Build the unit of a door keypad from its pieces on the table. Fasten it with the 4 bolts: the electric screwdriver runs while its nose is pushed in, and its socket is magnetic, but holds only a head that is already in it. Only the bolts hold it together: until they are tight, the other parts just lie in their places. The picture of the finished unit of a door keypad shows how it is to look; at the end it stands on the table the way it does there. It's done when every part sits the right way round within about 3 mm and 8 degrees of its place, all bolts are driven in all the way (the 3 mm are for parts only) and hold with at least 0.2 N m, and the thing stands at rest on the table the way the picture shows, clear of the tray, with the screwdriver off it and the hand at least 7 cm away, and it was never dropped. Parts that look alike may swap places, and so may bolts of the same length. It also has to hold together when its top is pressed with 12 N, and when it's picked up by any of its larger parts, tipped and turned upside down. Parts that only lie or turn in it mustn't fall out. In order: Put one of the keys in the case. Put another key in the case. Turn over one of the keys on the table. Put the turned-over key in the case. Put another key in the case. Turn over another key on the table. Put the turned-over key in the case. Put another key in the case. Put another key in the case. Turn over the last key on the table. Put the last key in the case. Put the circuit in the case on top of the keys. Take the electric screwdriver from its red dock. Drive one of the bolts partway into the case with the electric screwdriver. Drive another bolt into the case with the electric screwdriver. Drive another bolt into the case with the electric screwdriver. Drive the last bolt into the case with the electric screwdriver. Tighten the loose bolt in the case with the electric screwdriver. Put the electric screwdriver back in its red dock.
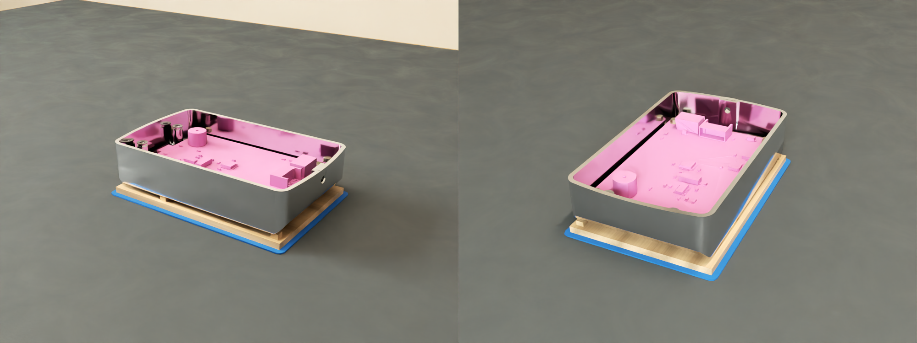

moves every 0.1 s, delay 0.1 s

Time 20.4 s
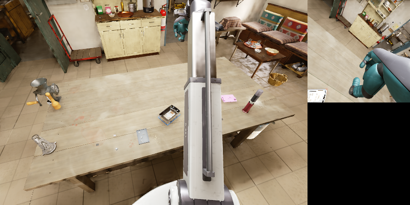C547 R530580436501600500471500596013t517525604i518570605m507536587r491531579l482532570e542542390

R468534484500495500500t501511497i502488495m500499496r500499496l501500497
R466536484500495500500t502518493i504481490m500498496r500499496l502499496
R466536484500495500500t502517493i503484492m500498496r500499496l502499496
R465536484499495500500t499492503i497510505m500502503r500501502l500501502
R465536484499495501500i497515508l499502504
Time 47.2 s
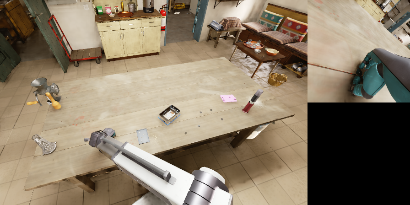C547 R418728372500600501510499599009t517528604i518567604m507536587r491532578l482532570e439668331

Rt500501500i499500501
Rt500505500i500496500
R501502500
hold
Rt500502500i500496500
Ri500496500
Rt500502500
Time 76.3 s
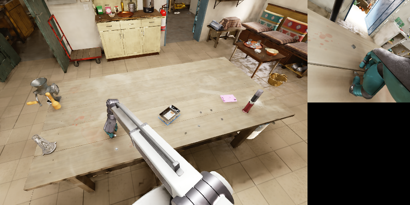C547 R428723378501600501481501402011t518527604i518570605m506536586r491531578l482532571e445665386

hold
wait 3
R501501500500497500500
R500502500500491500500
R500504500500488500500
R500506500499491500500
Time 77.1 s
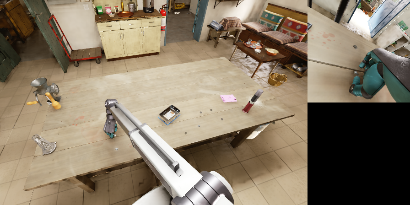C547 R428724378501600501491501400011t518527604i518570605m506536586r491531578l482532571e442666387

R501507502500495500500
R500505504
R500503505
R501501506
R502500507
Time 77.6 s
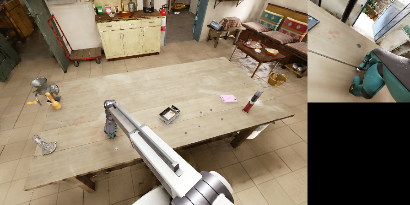C547 R428726380501600501495501400011t518527604i518570605m506536586r491531578l482532571e441668388

R501498507
R500496505i500499500
R500492502
R497490495t500501500
R493490486i500499500
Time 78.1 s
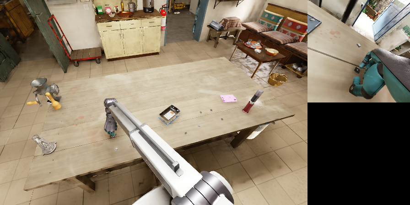C547 R428724382501600501495501400011t518527604i518569605m506536586r491531578l482532571e441667390

R490492481
R490495481
R493498486
R497500493
hold
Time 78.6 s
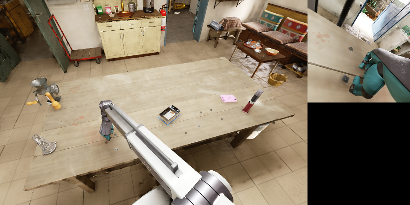C547 R424721373501600501495501400010t518527604i518568605m506536586r491531578l482532571e437664382

hold
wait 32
R501499502
R502497505499501500500
R503498508499502500500
R505502511500504500500
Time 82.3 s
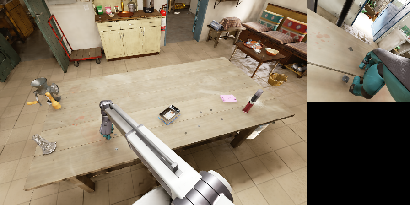C547 R424721374501600500494500400010t518527604i518568605m506536586r491531578l482532571e438664383

R505506513500504500500
R505509511500504500500
R504510507
R503506503
hold
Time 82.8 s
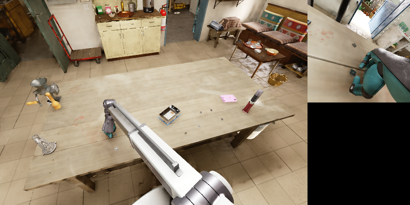C547 R426724379501600500489500401010t518527604i518568605m506536586r491531578l482532571e441667387

hold
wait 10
R502501501500498501500
R504504500500494501500
R506507500500492500500
R505508500
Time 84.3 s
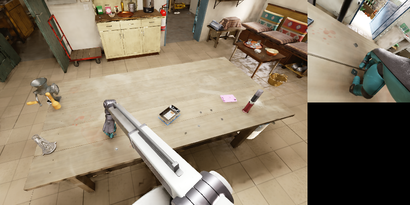C547 R427725379500600501492501400010t518527604i518568605m506536586r491531578l482532571e441667387

R503507501500498500500
R502505501
R501503501
R501503501
hold
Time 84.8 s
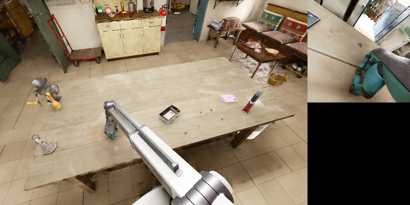C547 R428728379500600500497500400009t518528604i518568605m506536586r491531578l482532571e440670388

hold
Ri499500501
hold
Ri499501502
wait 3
Rt500503500i500498501
Rt500505500i501496500
hold
Ri501496500
Ri500496500
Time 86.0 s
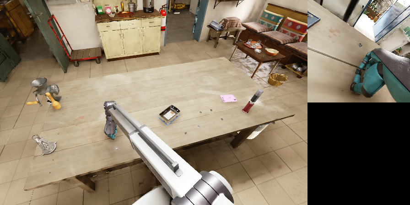C547 R428728379500600500497500400003t518532604i518565604m506536586r491531578l482532571e440670388

R501502501t500501500i500496500
Rt500502500i500496500
Rt500503500i501496500
Rt500501500i500500501
R501502501t500501499i500499500m500500499r500500498l501500499
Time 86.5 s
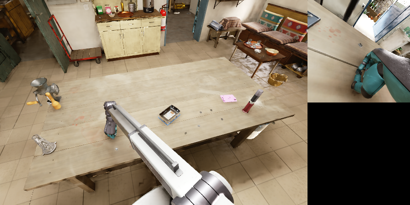C547 R428728379500600501497501400000t518534604i519560604m506536586r491531578l482532571e440670387

R501503501t500502498i500498499m500498496r500499496l501499496
Rt500503498i500497499r500499496
Rm500498496r500499496l502499496
Rm500498496r500499496l502500496
Rm500499496r500499496l501500496
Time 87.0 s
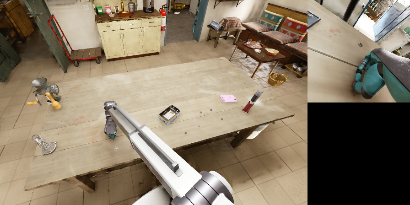C547 R428728379500600501497501400000t518535603i519560603m506534582r491530574l483531566e440670387

Rt500502500m500499496r500499496
R501503501m500499496r500499496l500500498
Rr500500496
Rm500500498
Rr500500497l501500500
hold
Rm500500499
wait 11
R500502501
R500501501
R501500500
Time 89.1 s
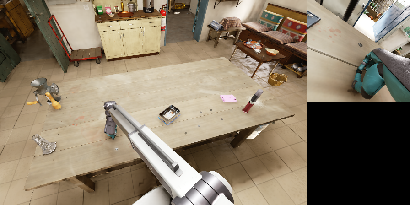C547 R428728379500600501497501400000t518536604i519560603m507533575r492529568l483531560e440670387

R501499500
hold
R500499501
Rt501503499i501497499
R501499501t500503499
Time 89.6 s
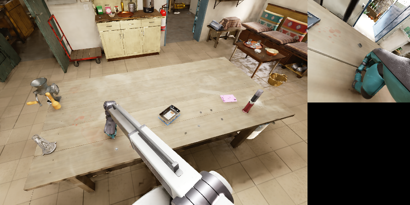C547 R428728379500600501497501400000t518536604i519558603m507533575r492529568l483531560e440670387

R501498501i500497499
R503494502500501500500
R506489503t500503498
R515484506499504500500i501496498
R526481510498506500500
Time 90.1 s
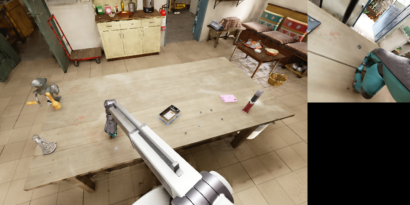C547 R431723380500600500495500400000t517537604i519558604m507533575r492529568l483531560e444666388

R537483514498509500500
R544486517498510500500
R549489518498511500500
R551491518498512500500
R551493518498512500500
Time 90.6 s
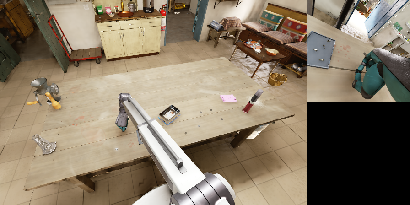C547 R451717387500600497479497402000t517537604i519558604m507533575r492529568l483531560e463661394

R550494518497511500500
R550495519497511500500
R550495519498511501500
R550495519498512501500
R549495518498511500500
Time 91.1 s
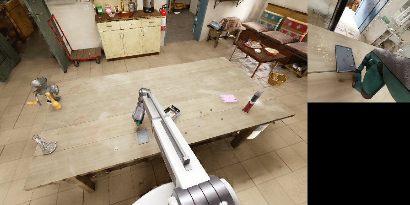C547 R480713397496600493456492410000t517537604i519558604m507533575r492529568l483531560e497659404

R549495519498511500500
R549496520498511500500
R550497519498512501500
R551499517498512501500
R551500517499511501500
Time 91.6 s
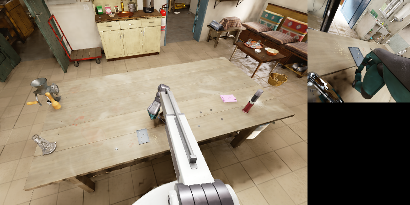C547 R506711407492599490439487422000t517537604i519558604m507533575r492529568l483531560e526659411

R549502518499511501500
R543508517498510501500
R536516514498508500500
R524522509499506500500
R513524504
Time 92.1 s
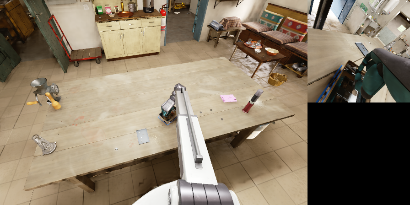C547 R526717414488599489427484434000t517537604i519558604m507533575r492529568l483531560e548665417

R505519501
R501511500501500499500
R500504499
hold
hold
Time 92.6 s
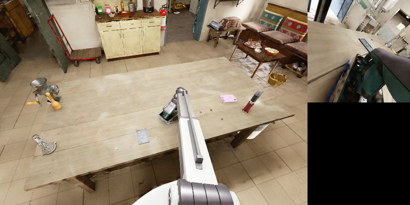C547 R527723414489599490426485434000t517537604i519558604m507533575r492529568l483531560e549670416

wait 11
R500501501
R499502500
R499503500
R499504500500501500500
R500504500
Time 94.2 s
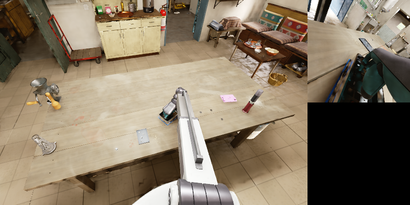C547 R527724414489599490426485435000t517537604i519558604m507533575r492529568l483531560e549671416

R500503500
R500502500
R500502500
hold
hold
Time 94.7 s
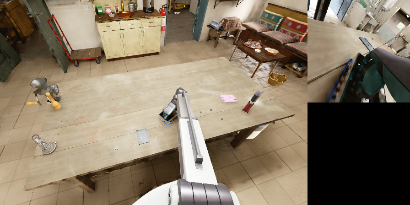C547 R527725414489599490426485435000t517537604i519558604m507533575r492529568l483531560e549671416

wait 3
Rt501502499i500498499m500501502r500501500l500500502
Rt500499501i499501500m500502505r500500503l500501506
Rt500496500i499504501m500502506r500500506l500500505
Rt500495501i499505501m500501505r500500506l500500503
Rm500501503l500500502
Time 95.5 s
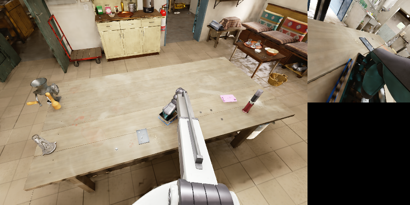C547 R527724414489599490426486435000t517536603i518561604m507535581r492529574l483531565e548671416

Rt501495501m500501503r499502504l499501506
Rt501495501m500501503
R501502501t501494502m500501503l500501504
R501500501m500501503
R500498501t501494502i500501500
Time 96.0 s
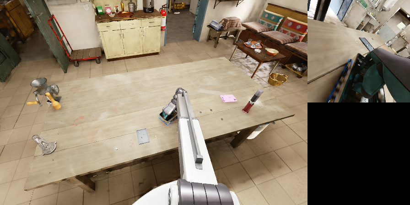C547 R527724414490599490426486435002t518532603i518563605m507536584r491531578l482532570e548671416

R498491501m499500502
R495481500t500498500i500502500
R489474501i499503500
R482472503t499501499
R481478503t499500499i499502500
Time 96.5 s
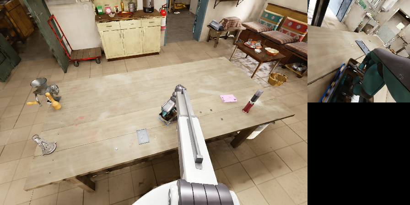C547 R524716414489599490426485435008t518528605i518566605m506536587r491531579l482532570e547665416

R483486502
R490493501t500499500
hold
R500500500
hold
hold
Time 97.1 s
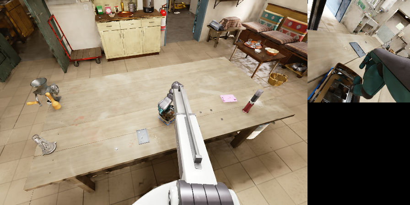C547 R518710415489599490426485435009t517528604i518567605m506536587r491531579l482532570e541659416

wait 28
B497499500
B486494500
B472487500
B463483500
B462483500
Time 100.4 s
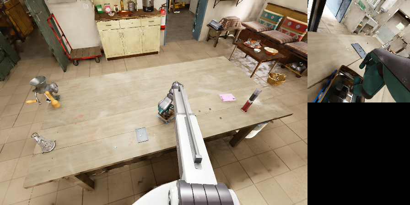C548 R518715406489599489426485435009t517528604i518567605m506536587r491531579l482532570e543663405

B471487500
B486494500
hold
hold
hold
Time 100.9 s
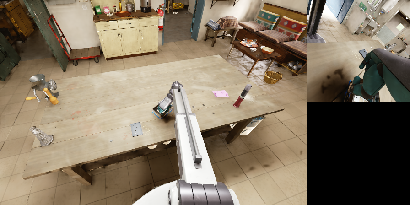C548 R516710414489599490425485436009t517528604i518567605m506536587r491531579l482532570e539659414

hold
hold
hold
hold
hold
hold
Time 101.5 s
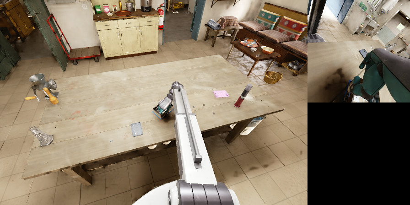C547 R519708412489599490425485435009t517528604i518567605m506536587r491531579l482532570e542657414

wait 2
R498500500
R492501497500501500500
R483502493500502499500
R472504488501503499500
R462505485501504499500
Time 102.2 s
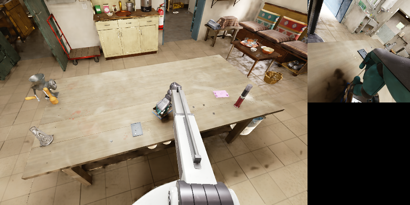C547 R514709410490599490424486436009t517528604i518567605m506536587r491531579l482532570e539657412

R456505482501505499500
R453505481501506499500
R452504481501506499500
R452504480501505499500
R452504480502505499500
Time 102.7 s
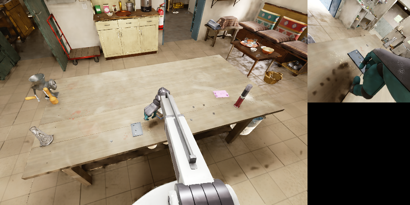C547 R488712400492599493418490444009t517528604i518567605m506536587r491531579l482532570e517658397

R453503480502506499500
R453504480501506499500
R452505480501506499500
R452504480501505499500
R452503480501505499500
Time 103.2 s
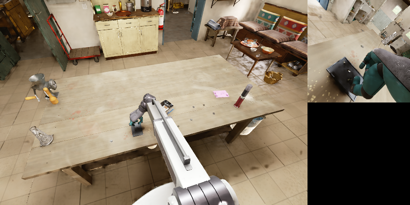C547 R466716392495600496413494452009t517528604i518567605m506536587r491531579l482532570e500660388

R453504481501506499500
R453505482501506500500
R453505481501505500500
R452505479501505499500
R451504479501506499500
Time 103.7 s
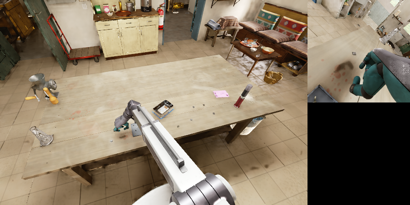C547 R441718381498600498408497460009t517528604i518567605m506536587r491531579l482532570e480661376

R452505481501506499500
R456506483501505499500
R462506486500504499500
R471503490500503500500
R482501494500503501500
